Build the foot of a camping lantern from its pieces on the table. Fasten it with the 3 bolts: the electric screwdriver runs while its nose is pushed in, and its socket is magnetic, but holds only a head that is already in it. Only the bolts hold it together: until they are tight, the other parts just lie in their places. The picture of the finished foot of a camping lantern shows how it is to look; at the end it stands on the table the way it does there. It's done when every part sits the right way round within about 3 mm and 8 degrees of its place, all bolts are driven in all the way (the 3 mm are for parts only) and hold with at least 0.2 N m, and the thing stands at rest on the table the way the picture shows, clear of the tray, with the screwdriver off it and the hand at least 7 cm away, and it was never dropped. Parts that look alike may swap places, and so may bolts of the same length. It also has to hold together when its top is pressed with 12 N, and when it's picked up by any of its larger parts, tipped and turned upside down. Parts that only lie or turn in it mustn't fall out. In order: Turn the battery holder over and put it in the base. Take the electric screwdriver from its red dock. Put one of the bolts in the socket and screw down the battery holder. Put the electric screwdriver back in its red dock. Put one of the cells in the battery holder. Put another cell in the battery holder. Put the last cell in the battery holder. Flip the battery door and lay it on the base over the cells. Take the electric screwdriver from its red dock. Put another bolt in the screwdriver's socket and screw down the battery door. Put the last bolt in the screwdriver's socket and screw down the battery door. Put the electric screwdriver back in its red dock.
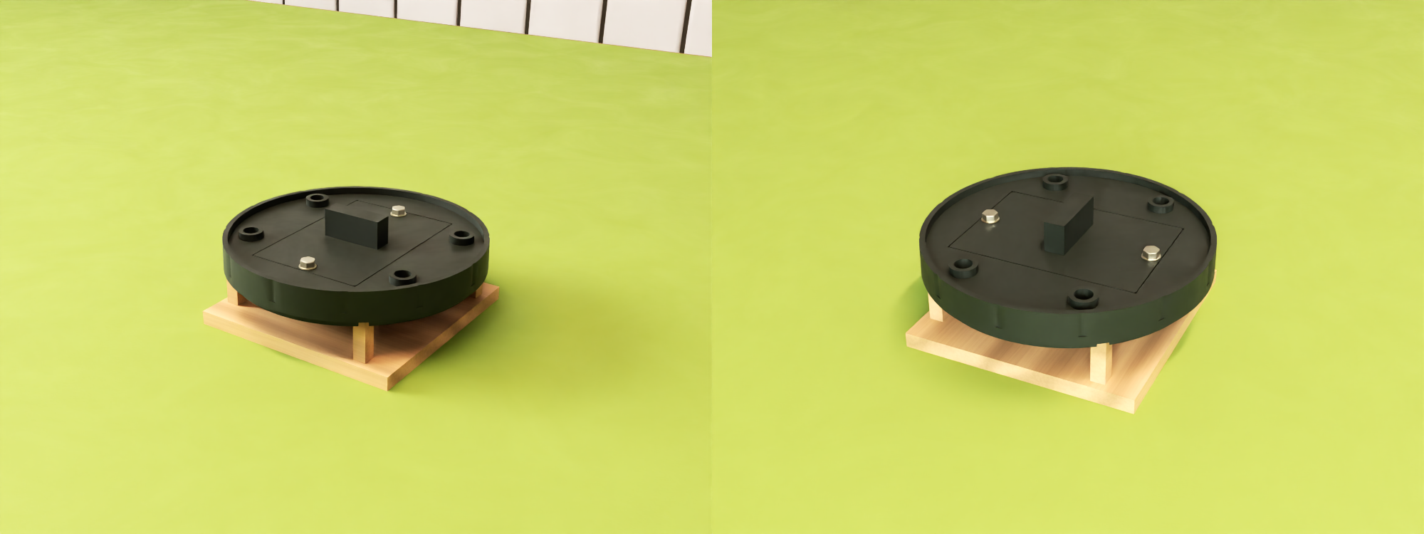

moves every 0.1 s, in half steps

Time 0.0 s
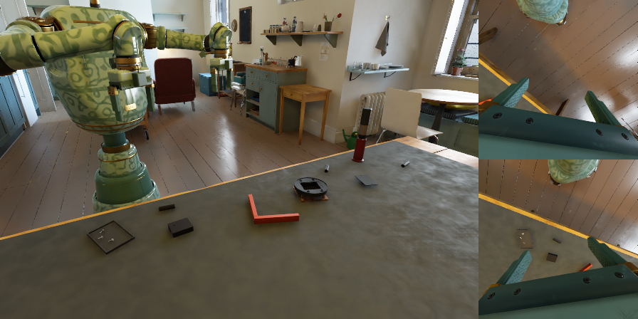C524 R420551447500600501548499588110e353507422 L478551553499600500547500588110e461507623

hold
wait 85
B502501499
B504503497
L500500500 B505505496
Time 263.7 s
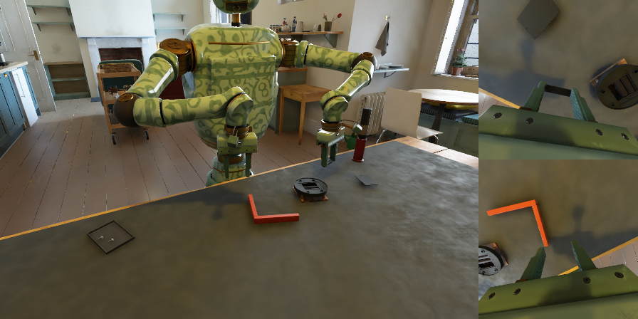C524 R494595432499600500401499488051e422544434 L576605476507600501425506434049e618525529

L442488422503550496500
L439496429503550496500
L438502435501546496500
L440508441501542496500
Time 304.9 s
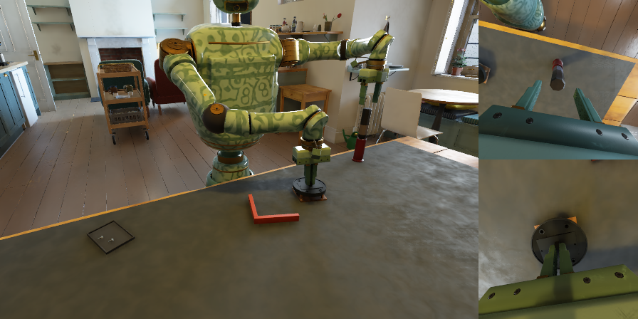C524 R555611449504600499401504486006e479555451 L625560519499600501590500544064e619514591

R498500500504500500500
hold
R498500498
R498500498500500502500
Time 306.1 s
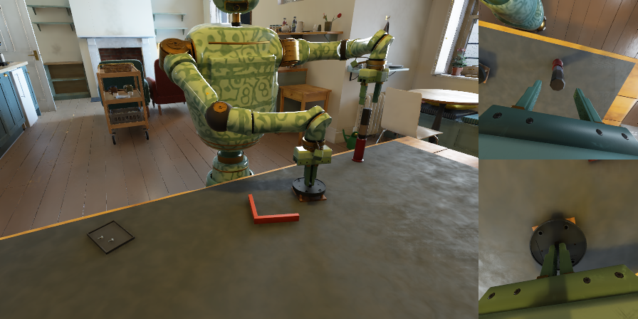C524 R554612449499600499401499486006e482554452 L625560519499600501590500544064e619514591

hold
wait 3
R498500500500500500517
hold
hold
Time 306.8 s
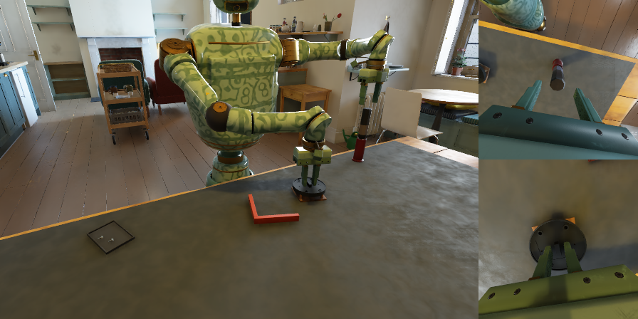C524 R554612449499600499401499486023e482554452 L625560519499600501590500544064e619514591

hold
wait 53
L498502500500500500488
L498518498
R500498502 L500534496
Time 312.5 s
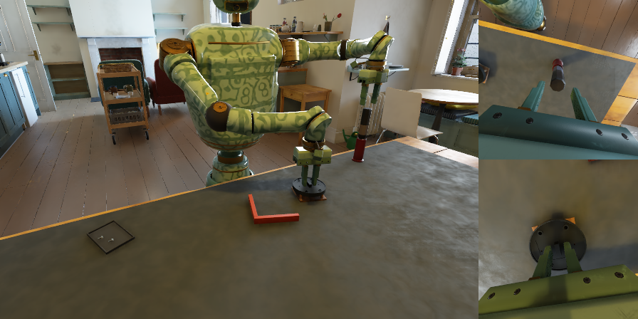C524 R554612449499600499401499486023e482554452 L625562518499600501590500545052e619514590

R502494500 L500544498
R502490498 L498550502
R496488497500504500500 L498548502
R489486495500508500507 L498548502
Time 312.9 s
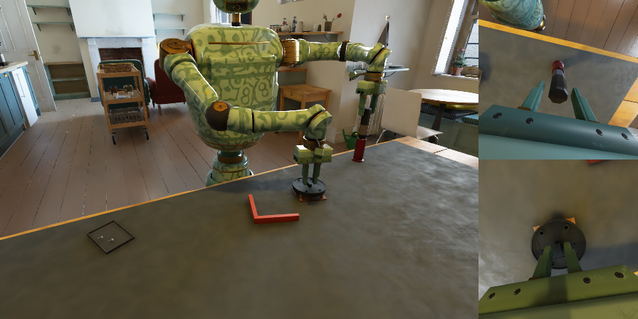C524 R554610449499600499401499487023e482553451 L625572518499600501590500544052e619515590

R479486493500518500500 L498548500
R467486490500530500500 L498548502
R450488484500542500500 L500536502
R439490481500552500500 L500522502498500500460
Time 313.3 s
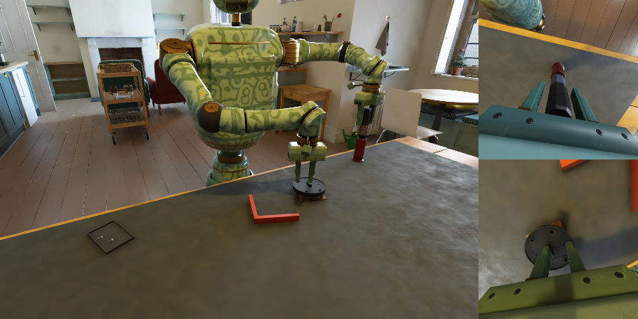C524 R547608446499600499400499508030e474553446 L625582518499600501590500544052e619516590

R433494476502560500500 L500510500498500500460
R430498472502562502500 L500502500500500500460
R428500473502564502500
R430500472500566502500
